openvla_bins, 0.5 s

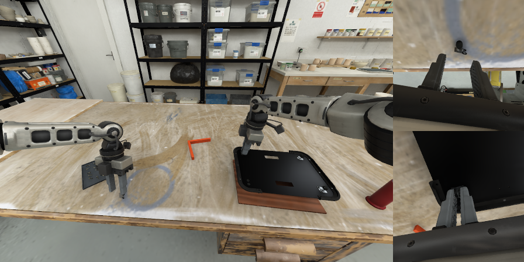R 202 81 565, -8 82 57, -12 56 -82, 8. L -278 204 475, -1 98 22, 96 7 -28, 39. Base. Head 14 34. Camera 482, 0 -83 -56

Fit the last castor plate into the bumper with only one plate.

128 128 128 128 128 128 46 128 129 128 128 128 128 72 128 128 128 128 128
